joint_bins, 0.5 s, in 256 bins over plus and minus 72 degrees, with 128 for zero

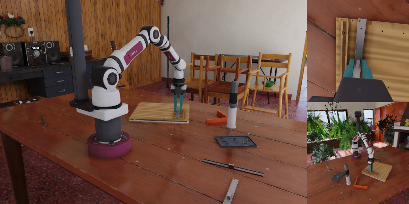R joints 1 54 76 -15 58 133, 493 -6 38, 0 0 -100, -51 86 0, 17. Camera -596 -710 457, 75 60 -28, 63 -78 -1

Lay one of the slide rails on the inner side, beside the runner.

128 129 128 128 127 128 37
